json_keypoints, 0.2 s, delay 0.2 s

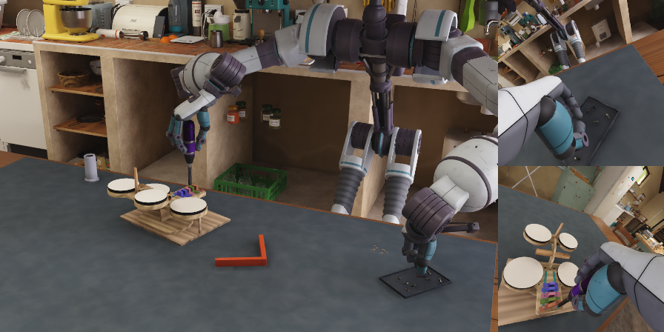R 621 -404 966, 0 -5 -100, 69 -72 4, 24, tips 22 36 153, 33 79 154, 9 81 154. L 731 305 789, -4 2 -100, 91 41 -3, 0, tips 24 -45 133, 27 -72 136, 9 -54 93. Base. Camera 2017 472 1547, -84 -41 -37, -44 90 0
{"right": {"points": [620.5, -398.0, 1086.2, 605.5, -388.6, 965.5, 635.7, -420.4, 967.2], "thumb": [22.0, 35.9, 153.0], "index": [33.5, 78.8, 154.1], "middle": [8.7, 81.4, 153.9]}, "left": {"points": [735.8, 302.3, 908.5, 740.1, 309.0, 788.3, 721.9, 300.8, 788.9], "thumb": [24.2, -44.7, 133.0], "index": [26.9, -71.8, 135.5], "middle": [9.0, -53.9, 92.8]}, "base": [0.0, 0.0, 0.000]}

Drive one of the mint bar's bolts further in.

{"right": {"points": [620.2, -397.7, 1087.6, 610.4, -393.8, 967.2, 630.3, -414.7, 968.3], "thumb": [23.2, 57.9, 145.9], "index": [31.8, 71.4, 152.0], "middle": [8.4, 66.8, 147.9]}, "left": {"points": [735.5, 302.2, 908.7, 739.8, 308.9, 788.5, 721.6, 300.8, 789.1], "middle": [8.9, -54.6, 92.2]}, "base": [-0.1, -0.1, 0.000]}
